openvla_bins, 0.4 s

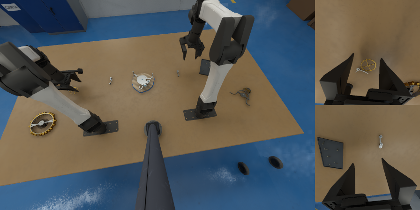R 208 -298 668, -3 36 93, -98 15 -9, 75. L -519 -125 687, 0 39 92, 5 92 -39, 72. Camera 621, 0 -39 -92

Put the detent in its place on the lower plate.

128 128 128 128 128 128 255 95 138 127 128 125 120 247
